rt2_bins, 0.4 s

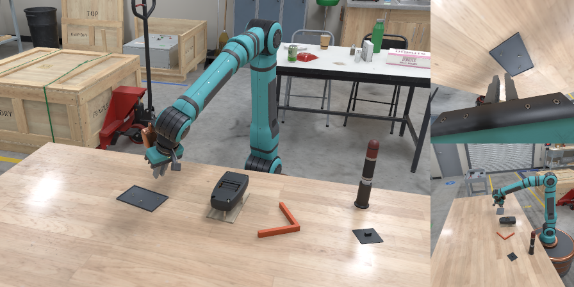R 580 -274 106, -24 -34 -91, 82 -58 0, 12. Camera 1648 191 787, -87 -23 -44, -26 97 1

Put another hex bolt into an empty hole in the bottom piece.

0 123 88 114 159 103 86 227
